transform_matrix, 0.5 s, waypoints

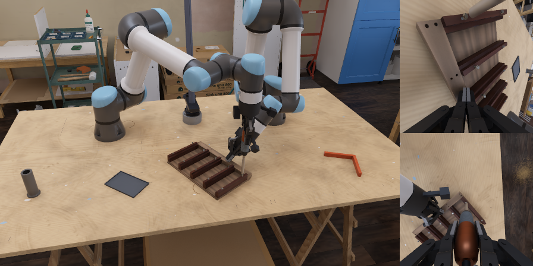R 536 102 985, 0 1 -100, 99 -17 -1, 30. L 417 88 813, 11 -61 -78, 13 -77 62, 0. Camera 1469 -268 1615, -83 18 -53, 20 98 1
right matrix: 0.171 0.985 -0.004 0.536 0.985 -0.171 0.009 0.102 0.008 -0.005 -1.000 0.985; gripper: 0.030
left matrix: 0.985 0.135 0.107 0.417 0.172 -0.771 -0.613 0.088 0.000 0.623 -0.782 0.813; gripper: 0.000

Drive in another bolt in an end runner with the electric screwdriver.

right matrix: 0.171 0.985 -0.004 0.536 0.985 -0.171 0.009 0.102 0.008 -0.006 -1.000 0.985; gripper: 0.020
left matrix: 0.985 0.137 0.107 0.417 0.174 -0.776 -0.606 0.088 0.000 0.616 -0.788 0.806
